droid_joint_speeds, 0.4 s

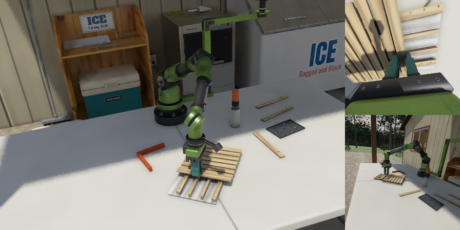R joints -25 55 -50 79 22 77 75, 511 -39 810, 0 0 -100, 80 -60 0, 22. Camera 1477 -346 1622, -85 20 -49, 27 96 -8

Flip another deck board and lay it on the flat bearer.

[0.00, 0.03, 0.01, 0.02, 0.04, -0.04, 0.02, 0.79]
